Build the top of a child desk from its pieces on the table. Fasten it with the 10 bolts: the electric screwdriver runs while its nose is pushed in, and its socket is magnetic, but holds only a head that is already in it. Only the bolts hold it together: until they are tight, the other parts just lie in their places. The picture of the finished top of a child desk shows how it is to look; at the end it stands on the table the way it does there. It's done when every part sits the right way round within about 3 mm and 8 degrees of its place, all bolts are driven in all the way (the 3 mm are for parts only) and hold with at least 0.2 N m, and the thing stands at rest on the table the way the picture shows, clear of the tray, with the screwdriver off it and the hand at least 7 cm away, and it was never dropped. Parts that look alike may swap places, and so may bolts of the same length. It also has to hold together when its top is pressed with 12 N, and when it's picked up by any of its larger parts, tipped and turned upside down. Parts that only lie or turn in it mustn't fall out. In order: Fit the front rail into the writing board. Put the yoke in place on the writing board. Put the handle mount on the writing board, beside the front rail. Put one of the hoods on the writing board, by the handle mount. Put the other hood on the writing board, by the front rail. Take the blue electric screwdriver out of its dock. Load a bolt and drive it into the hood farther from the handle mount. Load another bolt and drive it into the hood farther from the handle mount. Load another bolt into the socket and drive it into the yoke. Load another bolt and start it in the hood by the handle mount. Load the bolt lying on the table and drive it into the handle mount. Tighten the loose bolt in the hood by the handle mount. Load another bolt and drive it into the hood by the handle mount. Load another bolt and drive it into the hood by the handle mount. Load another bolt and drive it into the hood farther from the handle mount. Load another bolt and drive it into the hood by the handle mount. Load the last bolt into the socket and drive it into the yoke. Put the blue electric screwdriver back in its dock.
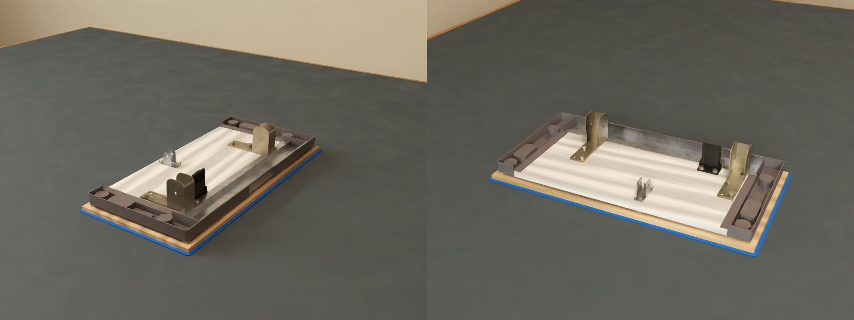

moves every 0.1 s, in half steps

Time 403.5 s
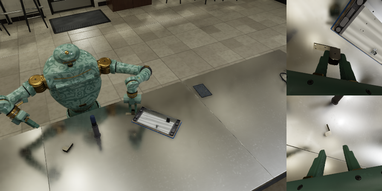C543 R340742438555584498574450455040e260740469 L477772491501598479600498496024e497743567

L601500496500448496500e501500512
L600498493499450497500
L599498495497450497500
L599498499495450496500
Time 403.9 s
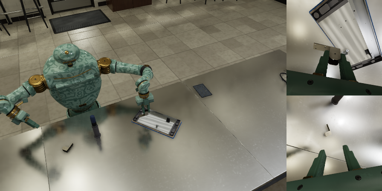C543 R340742438555584498574450455040e260739469 L499772490510598480594497534024e497743569

L599500499495450498500
L600500497495450498500
L598500497495452498500
L597498498493452497500
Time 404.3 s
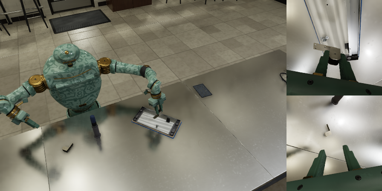C543 R340742438555584498574450455040e260739469 L521772490518597483575498567024e497742567

L596500498491454496500
L590504495491456496500
L571516495495464498500
L550530496498474499500
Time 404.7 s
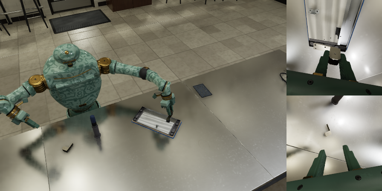C543 R340742438555584497574450455040e260739469 L539775489523596485551501586024e495742561

L529540498500484500500
L512546499502494501500
L499542497504500502500
L496528498
